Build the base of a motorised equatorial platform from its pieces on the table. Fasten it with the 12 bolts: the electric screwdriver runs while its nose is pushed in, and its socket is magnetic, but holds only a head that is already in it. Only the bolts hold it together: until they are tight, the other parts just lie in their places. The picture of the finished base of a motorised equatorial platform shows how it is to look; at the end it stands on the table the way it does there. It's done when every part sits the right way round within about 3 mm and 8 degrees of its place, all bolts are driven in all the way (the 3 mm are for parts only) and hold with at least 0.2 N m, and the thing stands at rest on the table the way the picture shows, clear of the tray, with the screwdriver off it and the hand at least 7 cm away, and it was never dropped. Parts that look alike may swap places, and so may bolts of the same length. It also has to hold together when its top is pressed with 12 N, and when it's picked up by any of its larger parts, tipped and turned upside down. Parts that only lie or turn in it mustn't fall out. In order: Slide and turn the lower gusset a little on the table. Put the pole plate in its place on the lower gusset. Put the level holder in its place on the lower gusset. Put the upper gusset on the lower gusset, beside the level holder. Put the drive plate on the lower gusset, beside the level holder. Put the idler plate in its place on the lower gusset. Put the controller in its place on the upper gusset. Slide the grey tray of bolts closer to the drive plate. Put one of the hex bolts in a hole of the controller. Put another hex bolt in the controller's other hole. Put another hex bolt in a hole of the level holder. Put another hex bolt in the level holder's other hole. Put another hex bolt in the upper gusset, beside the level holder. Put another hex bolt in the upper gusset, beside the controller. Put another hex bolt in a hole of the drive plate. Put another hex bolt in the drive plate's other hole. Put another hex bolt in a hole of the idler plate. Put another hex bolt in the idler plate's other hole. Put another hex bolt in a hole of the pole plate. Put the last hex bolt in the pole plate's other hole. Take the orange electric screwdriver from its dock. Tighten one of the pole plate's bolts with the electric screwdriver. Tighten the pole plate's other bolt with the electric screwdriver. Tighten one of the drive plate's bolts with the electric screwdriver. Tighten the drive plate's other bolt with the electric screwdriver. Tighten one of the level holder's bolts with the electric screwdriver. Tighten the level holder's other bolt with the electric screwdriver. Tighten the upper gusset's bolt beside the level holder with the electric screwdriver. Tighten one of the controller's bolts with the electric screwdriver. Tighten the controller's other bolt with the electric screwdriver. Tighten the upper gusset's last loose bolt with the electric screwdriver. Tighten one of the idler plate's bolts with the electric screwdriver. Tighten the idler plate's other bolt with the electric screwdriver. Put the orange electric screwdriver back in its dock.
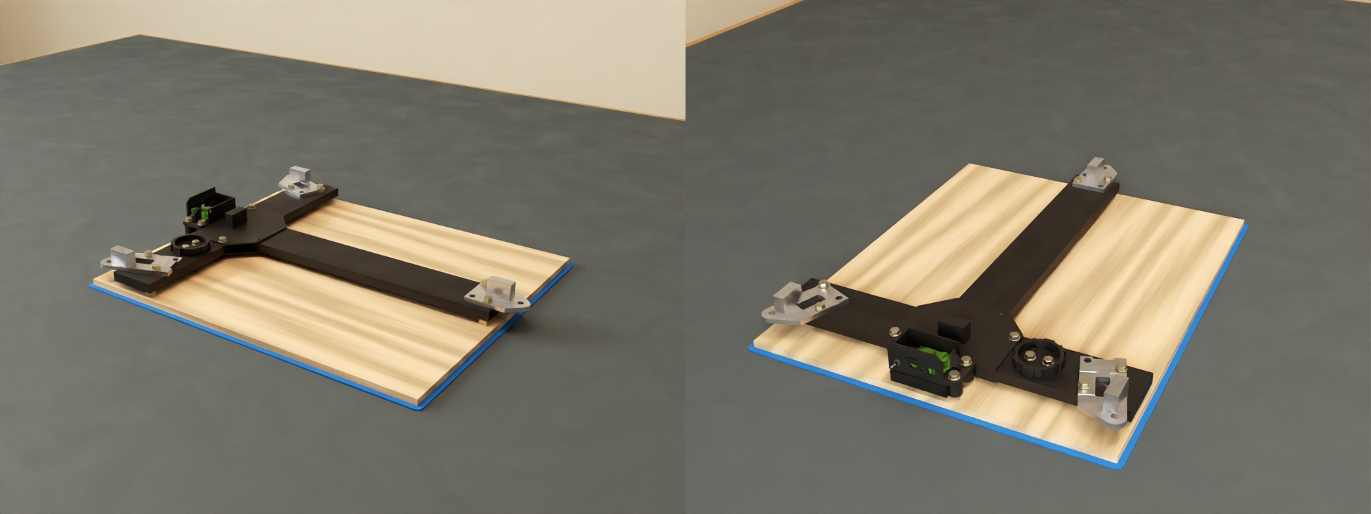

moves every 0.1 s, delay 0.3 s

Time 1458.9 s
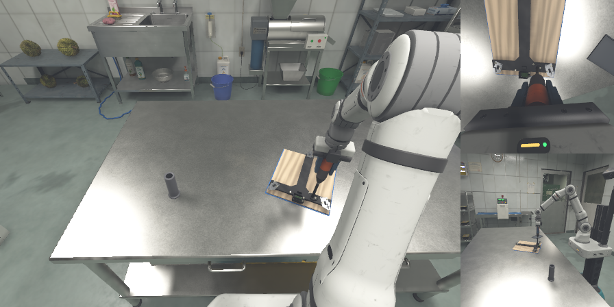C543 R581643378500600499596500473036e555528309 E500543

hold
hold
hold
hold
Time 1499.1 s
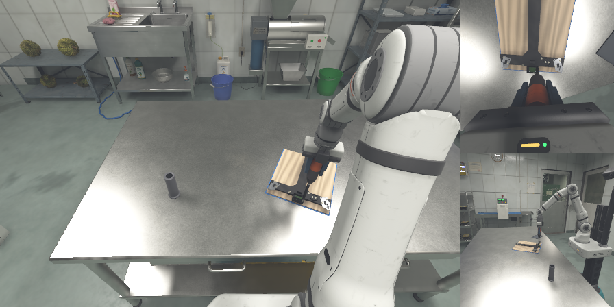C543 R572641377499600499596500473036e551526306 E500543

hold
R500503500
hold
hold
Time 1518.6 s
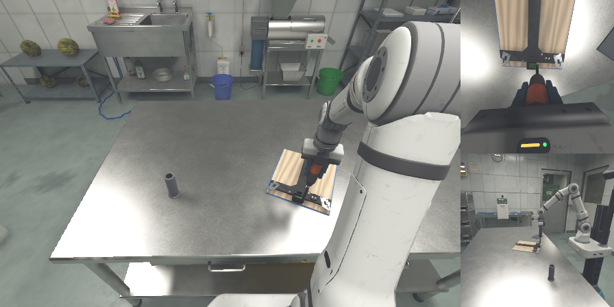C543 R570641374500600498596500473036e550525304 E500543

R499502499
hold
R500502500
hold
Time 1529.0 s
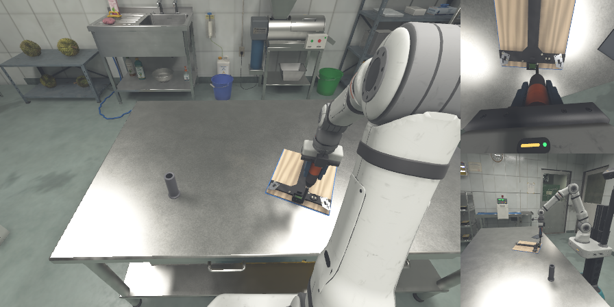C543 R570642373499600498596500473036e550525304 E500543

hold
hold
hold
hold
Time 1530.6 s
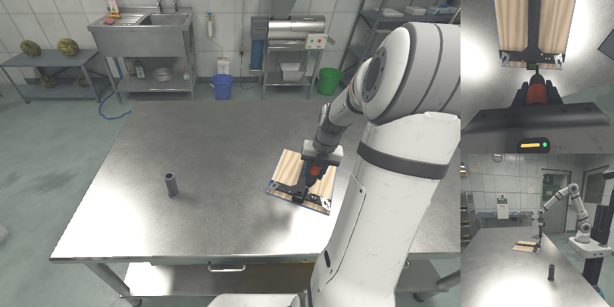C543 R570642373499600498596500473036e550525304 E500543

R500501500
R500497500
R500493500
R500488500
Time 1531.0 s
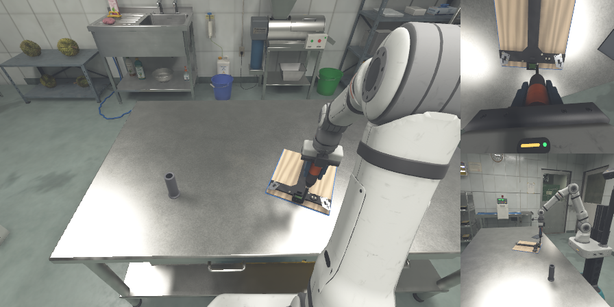C543 R570642373499600499596500473036e550525304 E500543

R500483500
R499483501
R495485507
R489488513
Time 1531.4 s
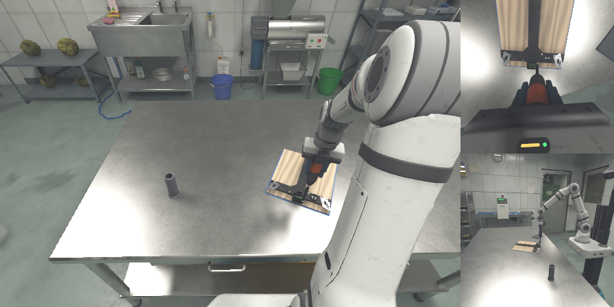C543 R570638373499600499596500473036e549524301 E500543

R483494520
R481499525
R484502522
R489503514
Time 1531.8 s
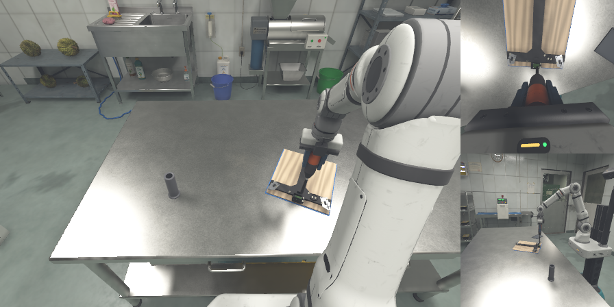C543 R567633377500600499596500473036e548524301 E500543

R494501506
hold
hold
hold
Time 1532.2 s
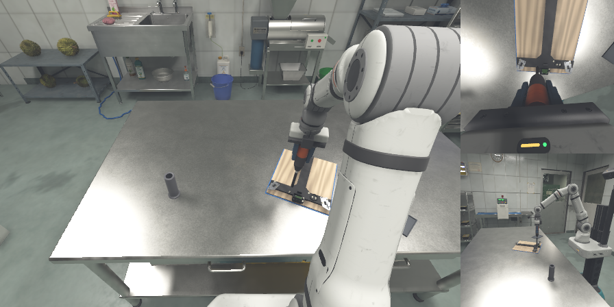C543 R561634385500600498596500473036e547526307 E500543

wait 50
R500501499
R499504498
R499507497
R498509496
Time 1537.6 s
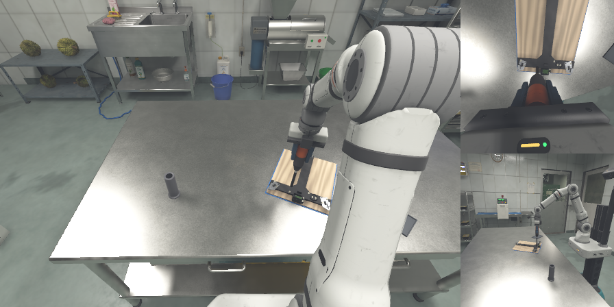C543 R561634385499600499596500473036e546526308 E500543

R499508497
R499506498
R500504499
R500503500
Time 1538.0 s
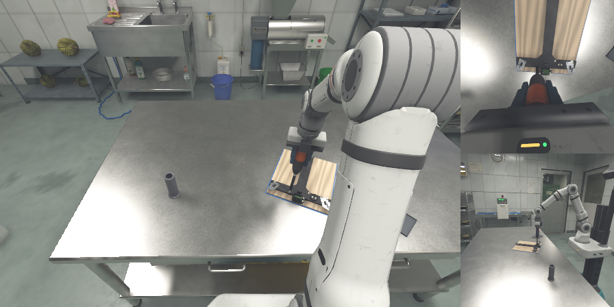C543 R560638384499600499596500473036e547527308 E500543

hold
R500500500
R501500500
hold
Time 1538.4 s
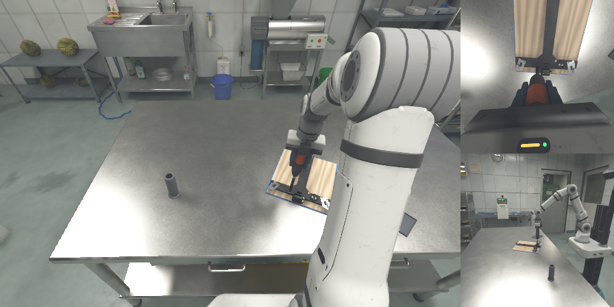C543 R560641384499600499596500473036e547527309 E500543

R502500501
hold
R502501501
R501500500
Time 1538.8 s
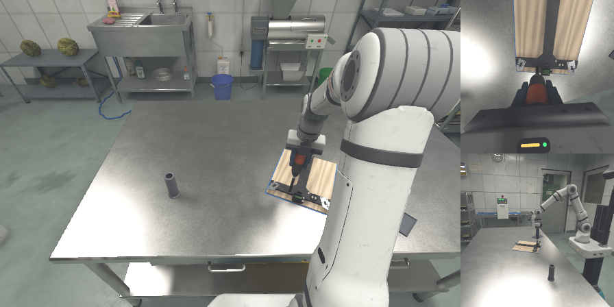C543 R560641384499600498596501473036e547527310 E500543

hold
hold
hold
R500500500
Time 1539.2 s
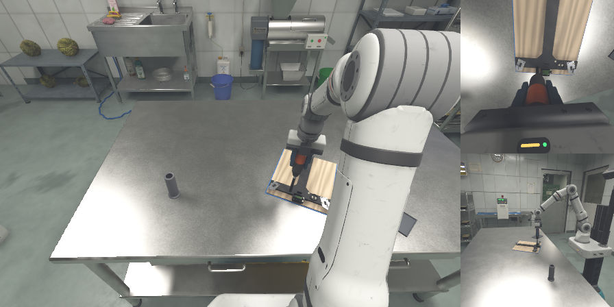C543 R560641384499600498596500473036e547528310 E500543

R500501500
R499502500
hold
R500502500
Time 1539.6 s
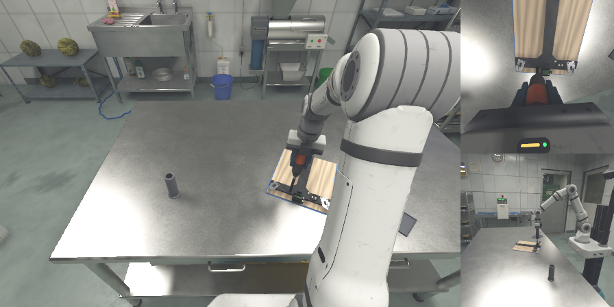C543 R560641384499600498596500473036e547528310 E500543

R500502500
hold
R500503500
hold
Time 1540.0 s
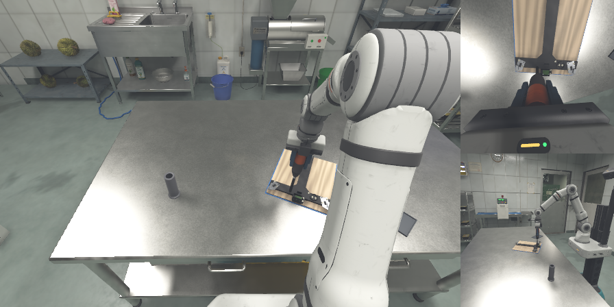C543 R560641384499600498596500473036e547528310 E500543

hold
hold
hold
hold
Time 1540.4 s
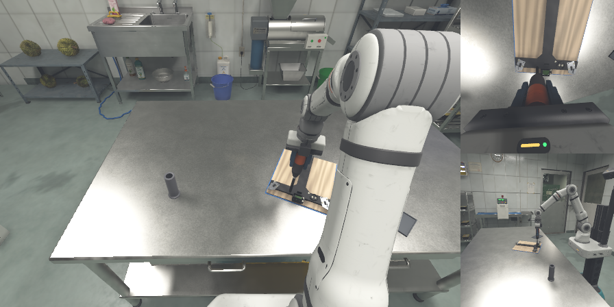C543 R560641384499600498596500473036e547528310 E500543

hold
hold
hold
hold
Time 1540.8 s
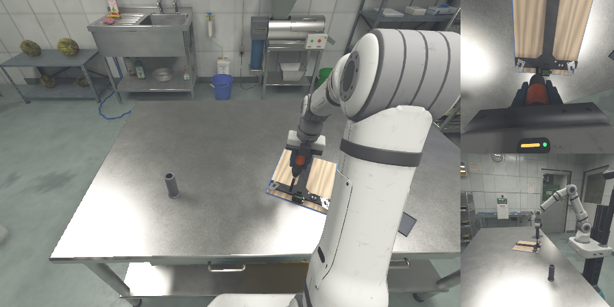C543 R560641384499600498596500473036e547528311 E500543

hold
hold
hold
hold
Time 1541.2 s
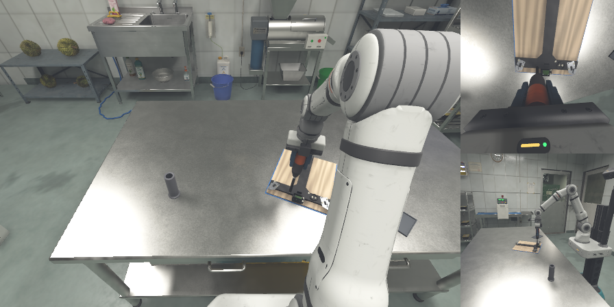C543 R560641384499600498596500473036e547528311 E500543

hold
R500503500
hold
R500504500
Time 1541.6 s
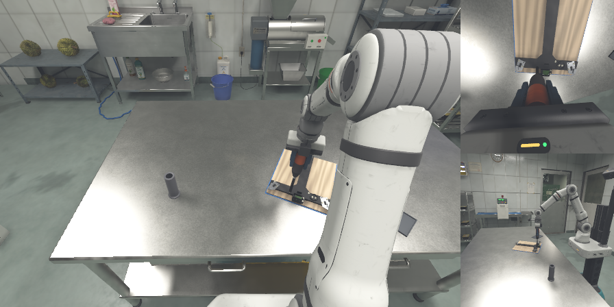C543 R560641384499600499596500473036e547528310 E500543

hold
hold
hold
hold
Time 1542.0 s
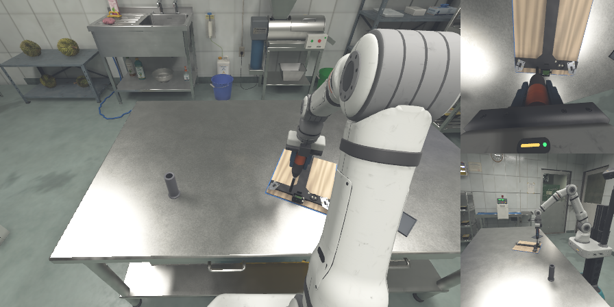C543 R560642384499600499596500473036e547528311 E500543

hold
hold
hold
R500503500
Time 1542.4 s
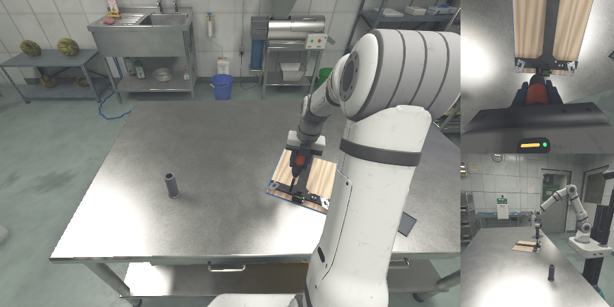C543 R560642384499600499596500473036e547528311 E500543

hold
hold
hold
R500503500
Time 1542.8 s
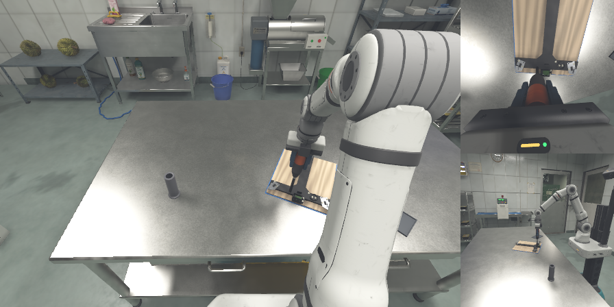C543 R560642384499600499596500473036e547528311 E500543

hold
hold
R500503500
hold
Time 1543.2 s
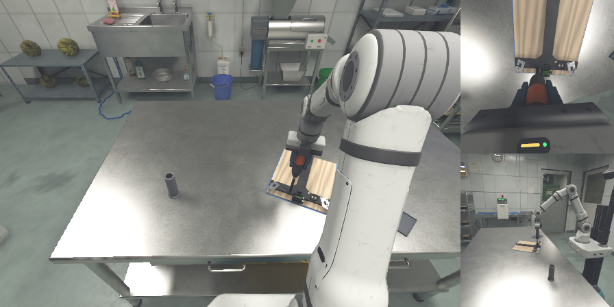C543 R560642384499600499596500473036e547528311 E500543

hold
R499503499
hold
hold
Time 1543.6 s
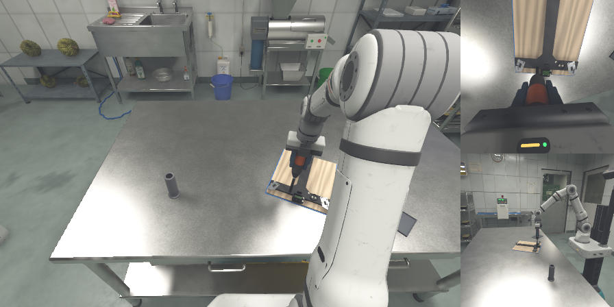C543 R560642384499600499596500473036e547528311 E500543

R500503500500500500500
hold
hold
hold
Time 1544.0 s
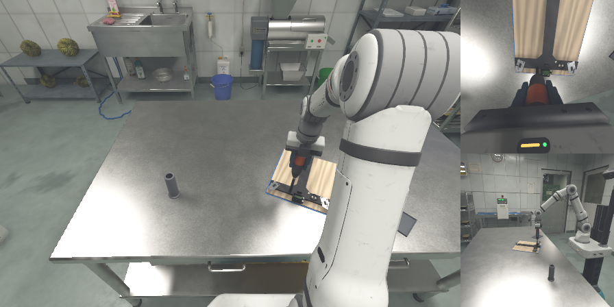C543 R560642384500600499596500473036e547528311 E500543

hold
hold
hold
R500503500
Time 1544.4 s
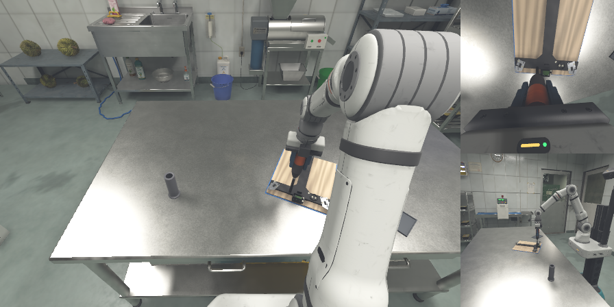C543 R560642384500600499596500473036e547528311 E500543

hold
hold
hold
hold
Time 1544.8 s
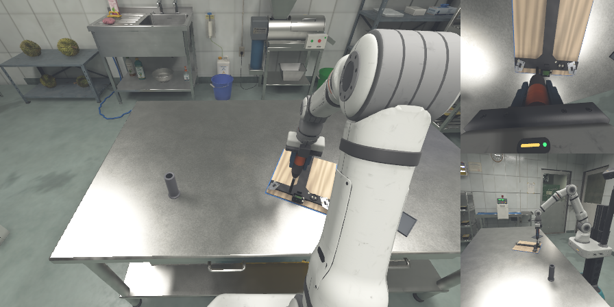C543 R560642384500600499596500473036e547528311 E500543

hold
R500503499
hold
R500503500
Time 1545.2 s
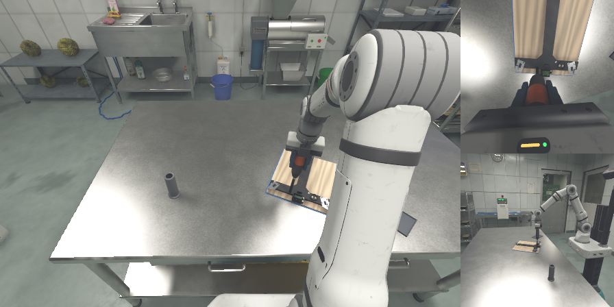C543 R560642384500600499596500473036e547528311 E500543

hold
hold
hold
hold
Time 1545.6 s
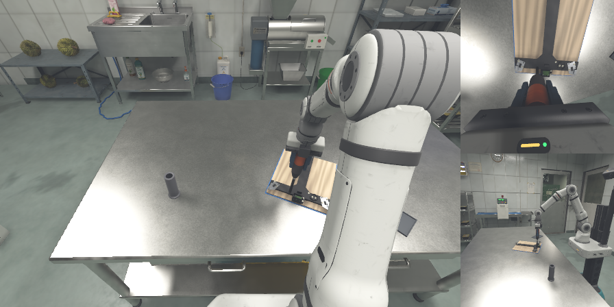C543 R560643384500600499596500473036e547528311 E500543

hold
hold
hold
hold
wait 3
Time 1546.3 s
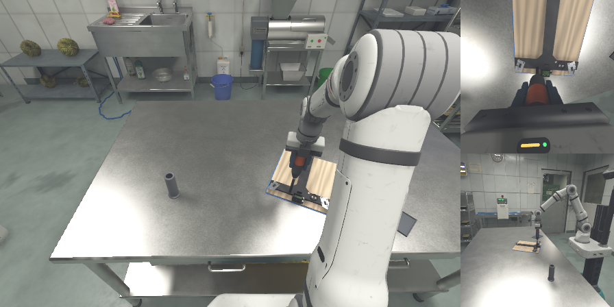C543 R560643384500600499596500473036e547528311 E500543

hold
hold
hold
R500501500
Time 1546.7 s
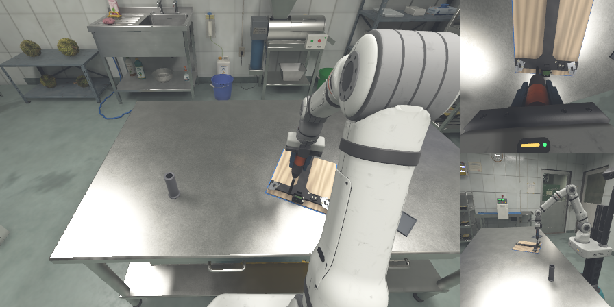C543 R560643384500600499596500473036e547528311 E500543

R500498500
R500494500
R500490499
R499485499
R497484500
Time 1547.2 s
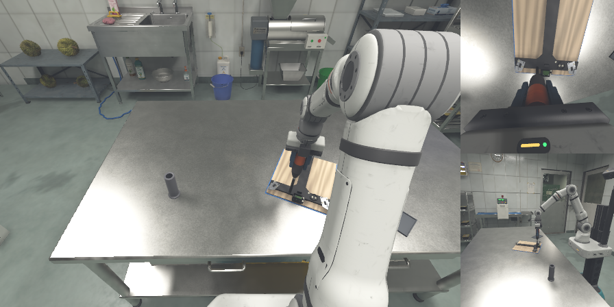C543 R560642384500600499596500473036e547528311 E500543

R492486505
R486488509
R479491512
R475495514
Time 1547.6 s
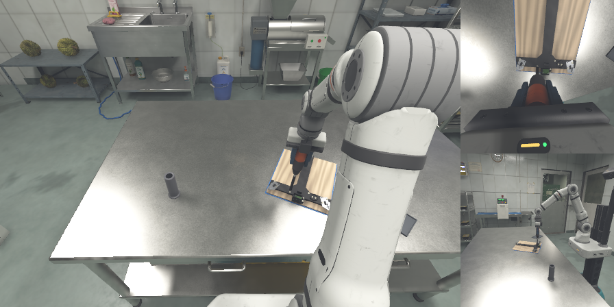C543 R560637384500600499596500473036e546526308 E500543

R479498512
R486500508
R494500503
hold
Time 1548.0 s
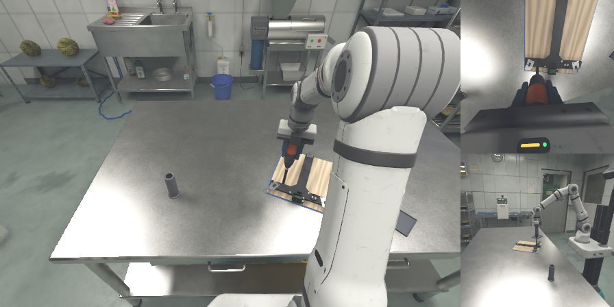C543 R551634389500600499596500473036e543527310 E500543

hold
hold
R500499500
hold
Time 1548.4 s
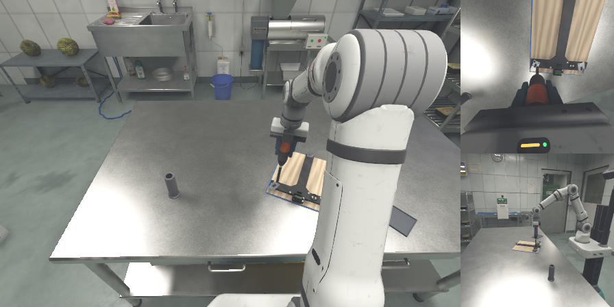C543 R548634391500600499596500473036e542528311 E500543

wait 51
R500500499
R500503499
R500507499
R500509498
R500509498
R500507499
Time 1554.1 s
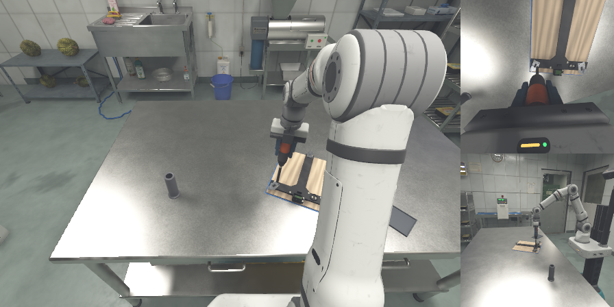C543 R548635391500600499596500473036e542528311 E500543

R500504500
R500503500
R500502499
hold
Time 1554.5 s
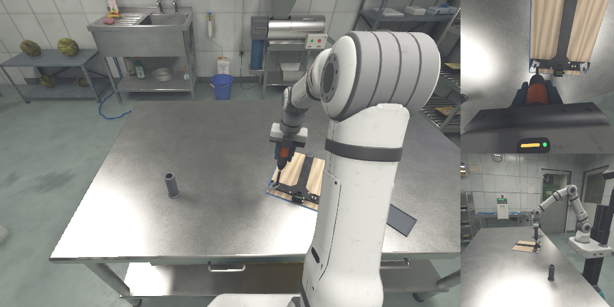C543 R548639391500600499596500473036e542529313 E500543

R500501499
R500501498
hold
R500502498
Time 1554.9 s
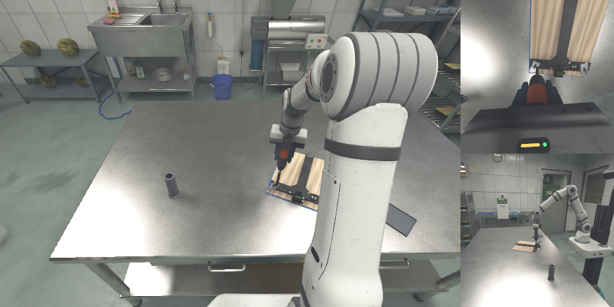C543 R548640391500600499596500473036e542529314 E500543

hold
hold
hold
R500502500
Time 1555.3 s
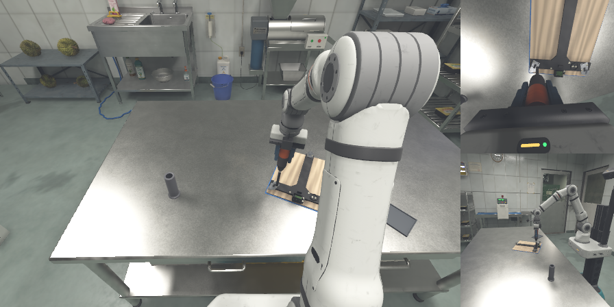C543 R548640390500600499596500473036e542529313 E500543

R500504500
R500505500
R500503500
R500504500
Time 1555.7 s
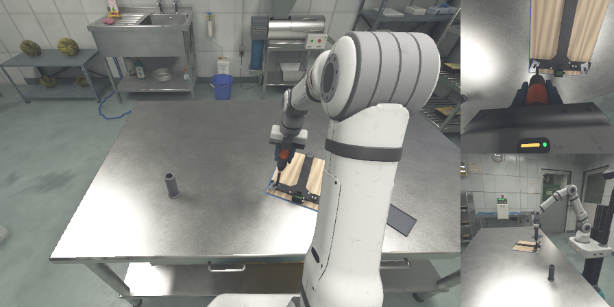C543 R548640390500600499596500473036e542529314 E500543

hold
R500504501
hold
hold
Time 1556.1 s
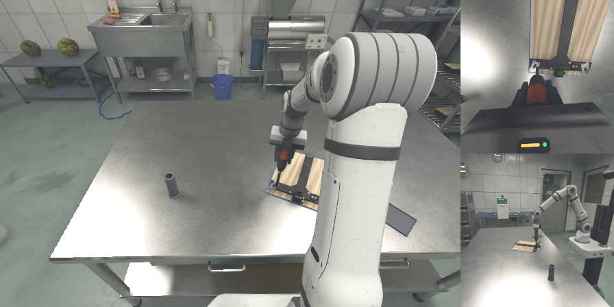C543 R548641390500600499596500473036e542529314 E500543

R500503500
hold
R500503500
hold
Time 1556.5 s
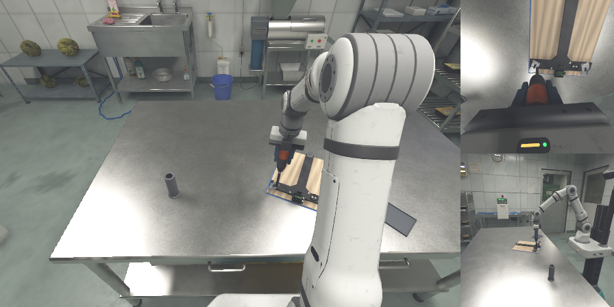C543 R548641390500600499596500473036e542530314 E500543

hold
hold
hold
hold
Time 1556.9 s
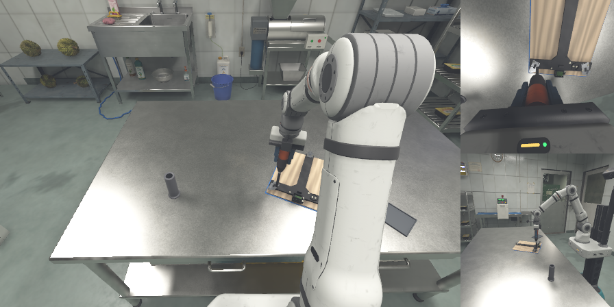C543 R548641390500600499596500473036e542530314 E500543

R500504500
hold
hold
hold
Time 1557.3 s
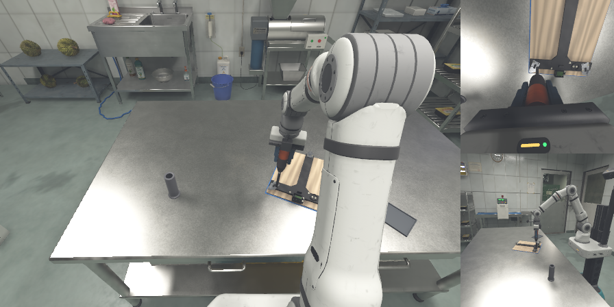C543 R548641390500600499596500473036e542530314 E500543

hold
hold
hold
hold
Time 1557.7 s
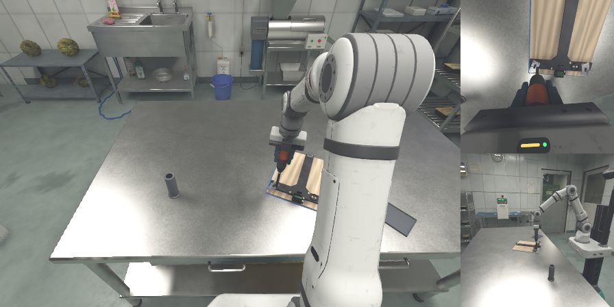C543 R548642390500600499596500473036e542530314 E500543

hold
hold
hold
hold
